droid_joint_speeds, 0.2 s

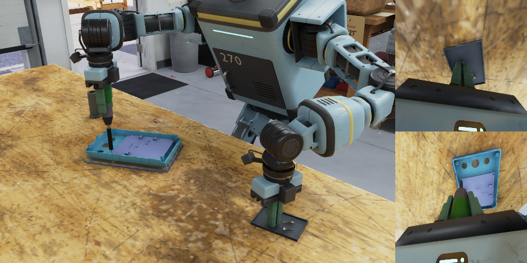R joints 120 12 -80 62 85 -99 -74, 622 -82 184, 0 0 -100, -84 -55 0, 34. L joints 98 63 -80 87 -99 80 -80, 523 440 15, 0 0 -100, -97 24 0, 3. Torso joints 371. Base. Camera 1156 832 597, -63 -64 -44, -71 71 -1

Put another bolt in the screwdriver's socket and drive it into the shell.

[-0.03, 0.00, -0.01, 0.02, -0.02, 0.02, 0.01, 0.79, 0.00, 0.00, 0.00, 0.00, 0.00, 0.00, 0.00, 1.00, 0.000, 0.000, 0.000, 0.00]
